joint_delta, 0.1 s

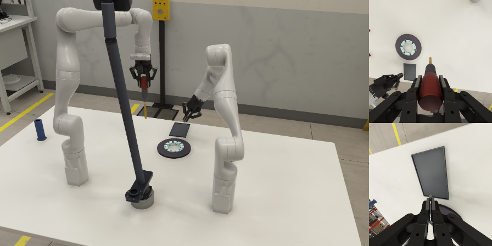R joints 18 53 10 71 -41 67 1, 591 -47 96, -16 46 -87, -15 -89 -44, 2. L joints 3 17 -36 81 11 85 132, 421 129 354, 1 0 -100, -16 99 0, 34. Camera -1001 -411 991, 85 20 -49, 24 -97 2

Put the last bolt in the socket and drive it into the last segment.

R453491460538491494626498 L501500500498500502500490
